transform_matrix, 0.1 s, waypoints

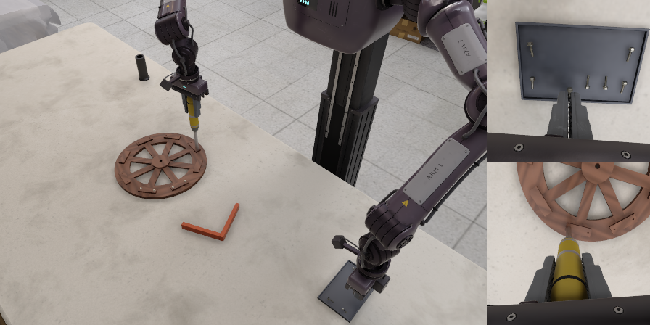R 342 -289 947, -1 -1 -100, 17 -98 1, 29. L 409 419 800, 0 0 -100, -100 -1 0, 2. Base. Camera 950 569 1739, -50 -51 -70, -71 70 -1
right matrix: 0.985 0.174 -0.006 0.342 0.174 -0.985 -0.007 -0.289 -0.007 0.006 -1.000 0.947; gripper: 0.029
left matrix: 0.013 -1.000 0.001 0.409 -1.000 -0.013 0.004 0.419 -0.004 -0.001 -1.000 0.800; gripper: 0.002
base: 0.000 0.000 0.000

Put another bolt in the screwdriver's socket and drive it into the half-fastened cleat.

right matrix: 0.985 0.174 -0.002 0.342 0.174 -0.985 0.002 -0.289 -0.001 -0.003 -1.000 0.943; gripper: 0.000
left matrix: -0.001 -1.000 -0.002 0.409 -1.000 0.001 0.005 0.418 -0.005 0.002 -1.000 0.799; gripper: 0.000
base: 0.000 -0.001 0.000
